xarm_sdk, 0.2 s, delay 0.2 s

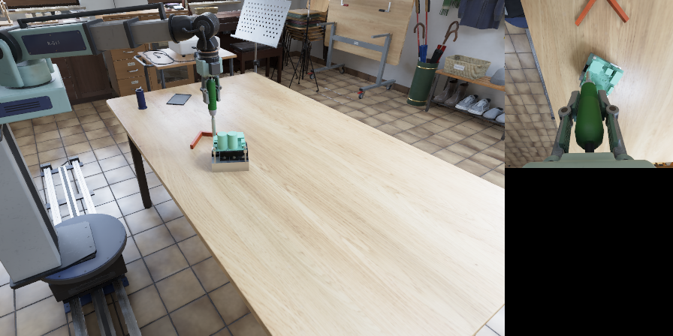R 570 -433 1022, 1 -1 -100, 100 3 1, 30. Base. Camera 142 -1405 1428, 43 71 -55, 86 -52 1
arm.set_servo_cartesian([569.8, -433.2, 1022.0, 179.6, 0.4, 91.8])
arm.set_gripper_position(266)
base.move(0.0, 0.0, 0.0)

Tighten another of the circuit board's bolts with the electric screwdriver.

arm.set_servo_cartesian([544.6, -488.4, 1021.0, 179.7, 0.6, 91.8])
arm.set_gripper_position(1)
